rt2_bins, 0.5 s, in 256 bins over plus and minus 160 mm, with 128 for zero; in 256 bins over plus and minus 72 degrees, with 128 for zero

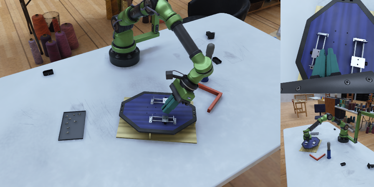R 503 -67 86, -15 -55 -82, -97 25 0, 6. Camera 1015 -469 768, -64 36 -68, 49 87 -1

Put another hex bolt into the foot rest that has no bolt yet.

0 123 81 134 175 116 99 255
